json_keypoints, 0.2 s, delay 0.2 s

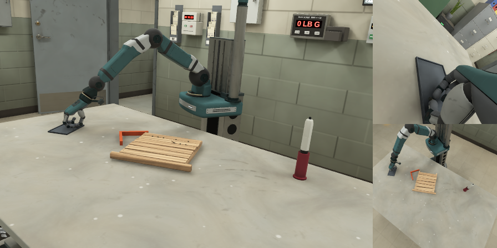R 737 54 0, 3 -7 -100, 99 15 1, 0, tips 18 36 106, 19 58 108, 6 43 75. Base. Camera 905 1599 501, -42 -86 -29, -90 42 6
{"arm": {"points": [734.4, 62.1, 119.4, 727.5, 52.6, -0.4, 747.3, 55.7, -0.1], "thumb": [17.5, 36.4, 106.5], "index": [18.6, 57.6, 107.7], "middle": [6.5, 43.0, 74.5]}, "base": [0.0, 0.0, 0.000]}

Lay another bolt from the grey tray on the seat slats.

{"arm": {"points": [733.8, 62.2, 115.0, 726.8, 53.0, -4.9, 746.8, 56.1, -4.6], "thumb": [17.5, 36.4, 105.9], "index": [17.6, 57.6, 108.5], "middle": [6.5, 43.1, 74.7]}, "base": [0.0, 0.1, 0.000]}
